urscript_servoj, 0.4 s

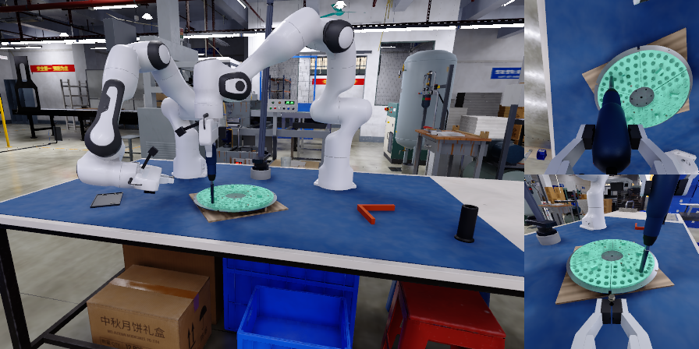R joints -11 38 8 117 54 91 23, 494 -210 103, -47 87 -17, 88 47 0, 2. L joints 8 22 37 113 -17 50 -20, 500 -54 210, 0 1 -100, -97 -25 0, 36. Camera 1406 326 380, -95 -21 -24, -22 97 1
servoj([-0.1927, 0.6685, 0.1358, 2.0459, 0.9457, 1.5846, 0.4067]) # right
rq_move(250) # right
servoj([0.1452, 0.3791, 0.6506, 1.9801, -0.3033, 0.8799, -0.3572]) # left
rq_move(141) # left

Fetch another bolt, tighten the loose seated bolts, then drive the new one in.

rq_move(255) # right
servoj([0.1474, 0.3824, 0.6470, 1.9899, -0.3099, 0.8648, -0.3506]) # left
rq_move(170) # left
